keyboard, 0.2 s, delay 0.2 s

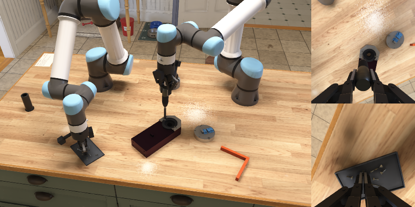R -328 996 878, 0 100 0, -36 0 93, 2. L 38 788 1055, 0 100 -1, 77 0 -64, 30. Camera 1025, -1 64 77, 100 1 0

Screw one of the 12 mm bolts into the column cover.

R> r11 s1 x2 L> d2 x30
